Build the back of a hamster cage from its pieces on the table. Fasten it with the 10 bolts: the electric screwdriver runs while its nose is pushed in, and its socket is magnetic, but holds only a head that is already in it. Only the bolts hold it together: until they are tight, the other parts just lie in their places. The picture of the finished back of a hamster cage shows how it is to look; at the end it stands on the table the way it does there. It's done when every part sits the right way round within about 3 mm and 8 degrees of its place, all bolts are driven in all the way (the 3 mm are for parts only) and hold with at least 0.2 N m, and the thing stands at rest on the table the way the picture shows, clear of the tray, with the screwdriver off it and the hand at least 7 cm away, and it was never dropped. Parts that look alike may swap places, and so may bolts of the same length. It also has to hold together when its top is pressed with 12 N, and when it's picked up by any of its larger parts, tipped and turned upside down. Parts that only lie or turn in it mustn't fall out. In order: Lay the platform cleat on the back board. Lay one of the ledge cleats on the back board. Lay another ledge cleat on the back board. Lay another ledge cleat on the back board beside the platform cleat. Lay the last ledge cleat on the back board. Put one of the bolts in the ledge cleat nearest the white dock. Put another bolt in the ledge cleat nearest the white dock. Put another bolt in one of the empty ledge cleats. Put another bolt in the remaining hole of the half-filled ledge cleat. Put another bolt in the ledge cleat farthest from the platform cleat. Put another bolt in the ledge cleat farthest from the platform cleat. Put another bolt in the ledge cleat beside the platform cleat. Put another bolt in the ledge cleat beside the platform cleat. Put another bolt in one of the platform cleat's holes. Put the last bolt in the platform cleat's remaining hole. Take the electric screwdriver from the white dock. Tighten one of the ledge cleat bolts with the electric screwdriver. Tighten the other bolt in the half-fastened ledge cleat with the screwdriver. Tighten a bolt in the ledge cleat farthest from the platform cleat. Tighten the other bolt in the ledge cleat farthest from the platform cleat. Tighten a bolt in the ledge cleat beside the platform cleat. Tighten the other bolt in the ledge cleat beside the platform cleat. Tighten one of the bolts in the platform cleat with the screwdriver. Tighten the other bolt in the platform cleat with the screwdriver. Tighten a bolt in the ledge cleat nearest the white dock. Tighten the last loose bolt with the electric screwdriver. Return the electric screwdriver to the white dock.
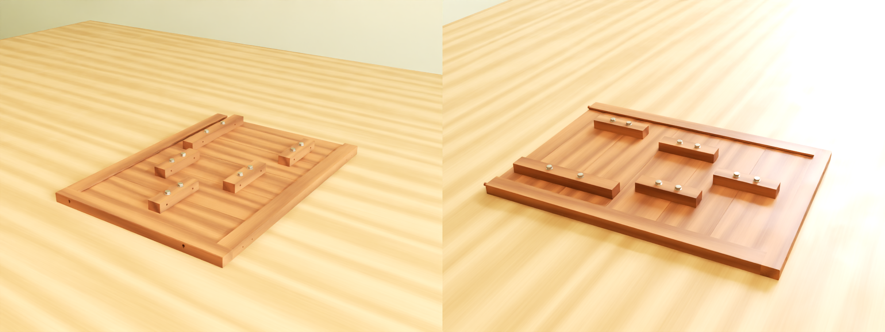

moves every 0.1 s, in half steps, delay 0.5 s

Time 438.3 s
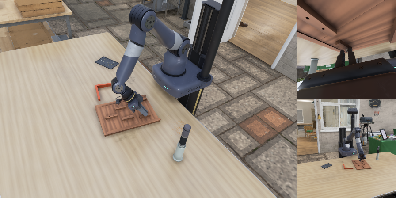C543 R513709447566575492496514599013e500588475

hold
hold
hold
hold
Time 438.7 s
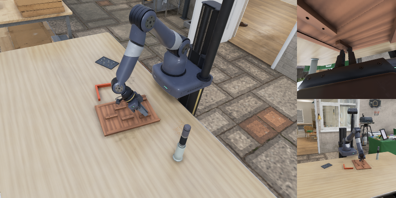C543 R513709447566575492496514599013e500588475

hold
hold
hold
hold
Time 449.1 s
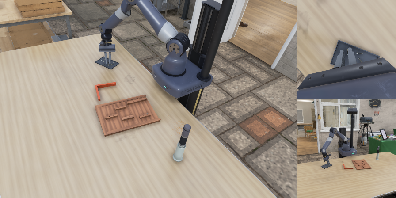C543 R445710566508592463401504489013e488590560

R502510500484500500500
R500506498
R500504498
hold
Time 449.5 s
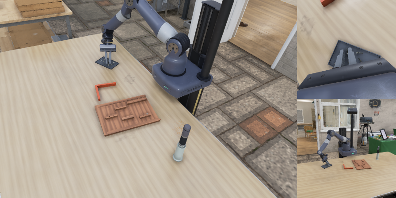C543 R444712567507581441401500489013e487599569

R502500498500500500487
hold
hold
hold
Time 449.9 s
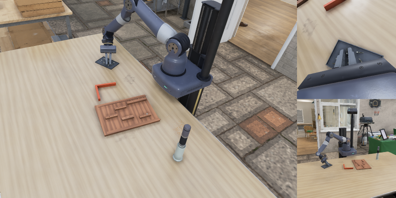C543 R444714567507574434401499489013e486606574

hold
hold
hold
hold
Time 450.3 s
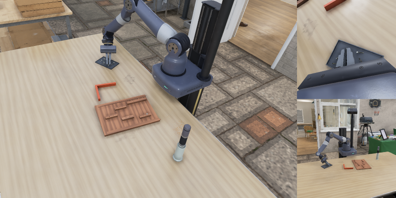C543 R445714567507574433401499489006e486606574

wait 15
R500498500
R500494500
R503488494500502498500
R506480487501504494500
R511474475500508486500
R519468460499514478500
R528468443500518470500
R534468428503522462500
R539470416506526454500
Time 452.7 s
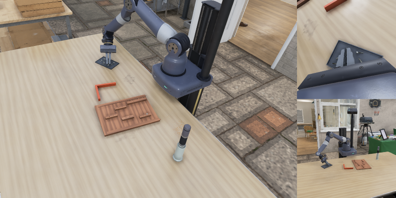C543 R445713567507574433401500489006e486605573

R542470411508526453500
R544470411510526453500
R544470411512524453500
R544472409514522455500
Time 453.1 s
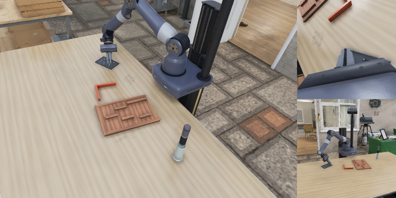C543 R448707559512573433401515499006e487599569

R544472411518520456500
R544472409522518459500
R544476411523518461500
R546484413525516463500
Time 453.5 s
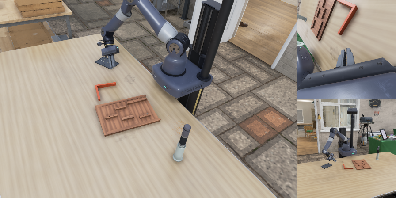C543 R457700540524571434414547520006e487589558

R548490416527514465500
R548496416527512465500
R550502416531512468500
R549506420532510470500
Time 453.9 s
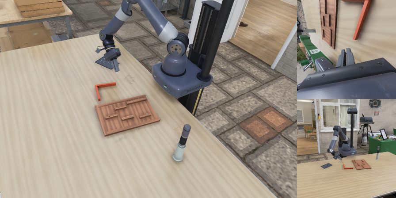C543 R467694520537570439438568540006e488582544

R551508418534508472500
R551510418533508476500
R549512418535508480500
R547512421536506485500
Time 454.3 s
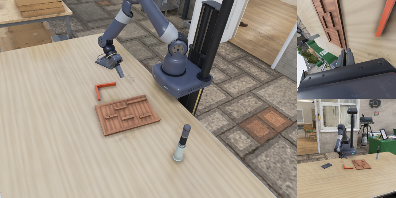C543 R477692501550570448463571559006e489578529

R545512421538506487500
R545512421536508491500
R544514425533508494500
R539516433531508498500
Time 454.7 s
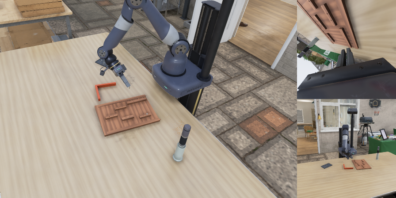C543 R488694483562569463481559578006e490578512

R534520442524508501500
R526522457518506502500
R516522474512504502500
R508518487506502501500
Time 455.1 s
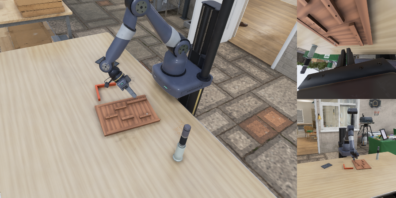C543 R498697466567571480490536593006e494581495

R503514494
R500510500
hold
hold
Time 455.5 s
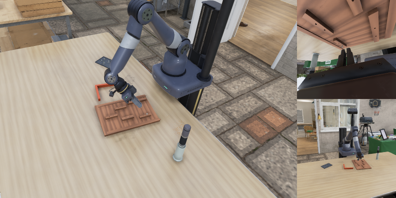C543 R505702453567574491494517598006e498584483

hold
hold
hold
hold
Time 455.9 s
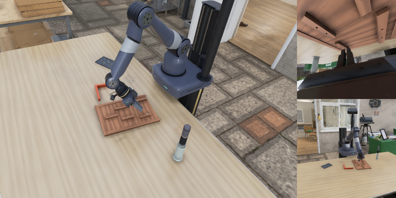C543 R506705451567574492495515599006e497586480

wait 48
R502498498500502500500
R505500495
R508500489
R509502481
R509504479
R508506483
R506506489
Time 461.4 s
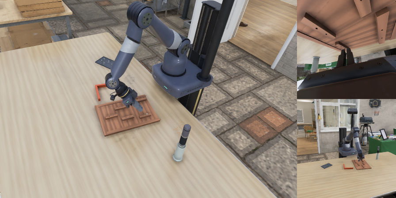C543 R506705451567574492496515599006e497586480

R503508494
R502508500
R502506502
R500504502
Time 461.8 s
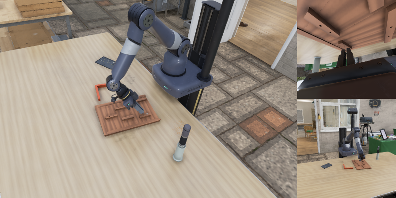C543 R508706446567574492496514599006e499588477

R500502502
R500504502
hold
hold
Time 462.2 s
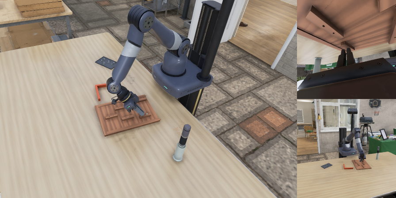C543 R508708445567574492496515599006e498589476

hold
hold
hold
hold
hold
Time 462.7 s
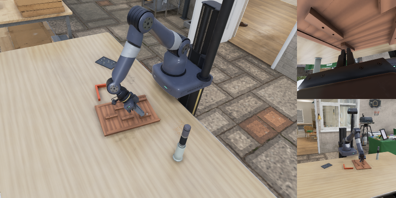C543 R508708445567574491496515599006e498590476

hold
hold
hold
hold
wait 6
